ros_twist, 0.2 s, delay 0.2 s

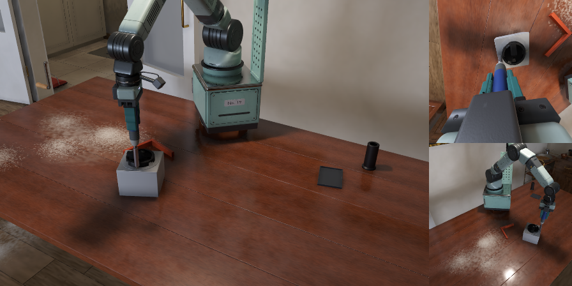R 370 373 253, -1 -1 -100, -30 -96 1, 30. Camera 419 1519 820, -21 -85 -49, -97 24 1

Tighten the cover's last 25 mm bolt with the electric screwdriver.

twist: {linear: {x: 0.001, y: -0.004, z: -0.004}, angular: {x: 0.00, y: 0.00, z: 0.00}}
gripper: {position: 0.000}
